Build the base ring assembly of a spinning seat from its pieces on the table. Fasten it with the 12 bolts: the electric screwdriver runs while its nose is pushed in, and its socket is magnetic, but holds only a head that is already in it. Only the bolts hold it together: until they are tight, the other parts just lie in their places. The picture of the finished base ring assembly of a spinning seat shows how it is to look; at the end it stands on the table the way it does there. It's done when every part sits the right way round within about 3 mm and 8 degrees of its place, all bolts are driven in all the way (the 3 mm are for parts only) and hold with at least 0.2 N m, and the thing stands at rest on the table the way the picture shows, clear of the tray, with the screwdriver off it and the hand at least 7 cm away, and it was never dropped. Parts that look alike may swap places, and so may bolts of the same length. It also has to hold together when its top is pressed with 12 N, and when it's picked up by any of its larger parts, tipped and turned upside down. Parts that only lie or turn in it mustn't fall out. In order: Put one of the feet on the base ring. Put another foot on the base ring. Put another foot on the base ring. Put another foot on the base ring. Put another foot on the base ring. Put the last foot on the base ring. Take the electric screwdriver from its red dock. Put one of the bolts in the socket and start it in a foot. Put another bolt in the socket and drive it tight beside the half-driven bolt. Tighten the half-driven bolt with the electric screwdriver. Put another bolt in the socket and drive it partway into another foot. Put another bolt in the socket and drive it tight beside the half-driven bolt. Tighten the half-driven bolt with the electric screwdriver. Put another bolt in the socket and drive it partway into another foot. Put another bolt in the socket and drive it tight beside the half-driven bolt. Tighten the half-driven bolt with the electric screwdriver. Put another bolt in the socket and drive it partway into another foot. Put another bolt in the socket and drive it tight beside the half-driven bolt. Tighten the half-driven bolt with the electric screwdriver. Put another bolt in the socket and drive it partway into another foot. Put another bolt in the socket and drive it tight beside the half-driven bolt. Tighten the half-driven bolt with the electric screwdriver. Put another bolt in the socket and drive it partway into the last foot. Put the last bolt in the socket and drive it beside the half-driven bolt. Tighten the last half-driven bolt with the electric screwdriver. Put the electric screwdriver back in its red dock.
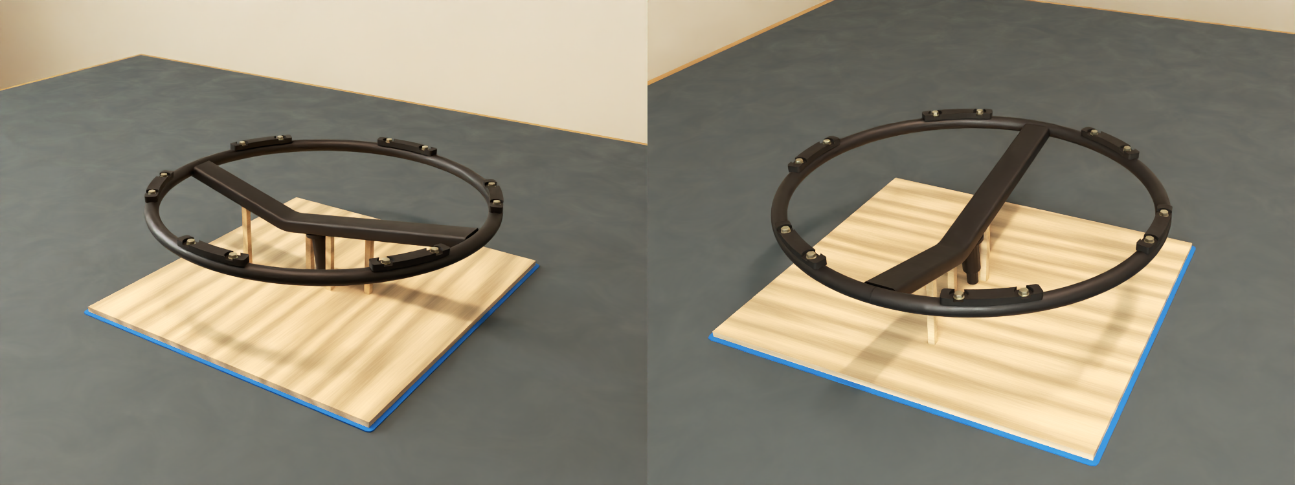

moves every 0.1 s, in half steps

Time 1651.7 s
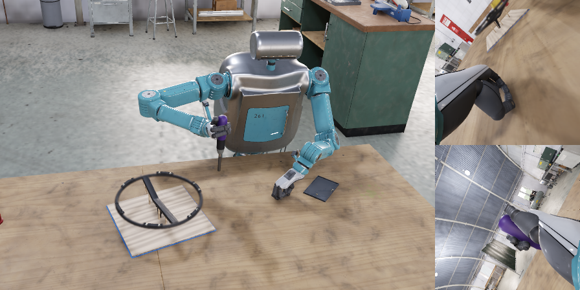C531 R525680581585460467462495408000t567595578i521530576m505528563e442705666 L577773603499600498583502556000t518460605i519445606m507455562e634746674

Lt500499500
hold
Li500502500
hold
hold
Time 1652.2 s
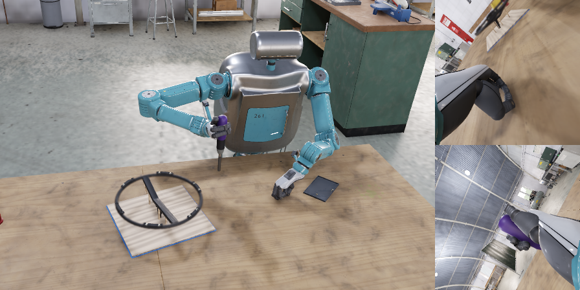C531 R525680581585460467462495408000t567595578i521530576m505528563e442705666 L577773603499600498583502556000t518459605i519445606m507455562e634746674

hold
Lt500499500i501503500
hold
R504498502 L502500501t500498499
R513498505499496502500 L501490503i500503499
